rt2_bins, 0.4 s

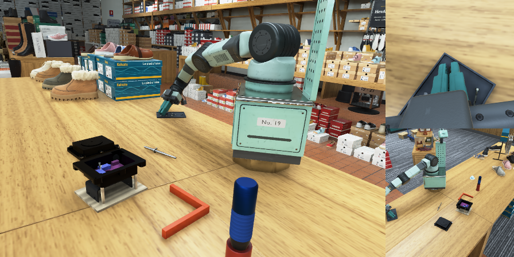R 473 -402 23, 32 66 -68, 89 -45 0, 6. Camera 81 870 389, 17 -93 -32, -98 -19 4

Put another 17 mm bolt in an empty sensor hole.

0 128 128 147 128 128 128 246
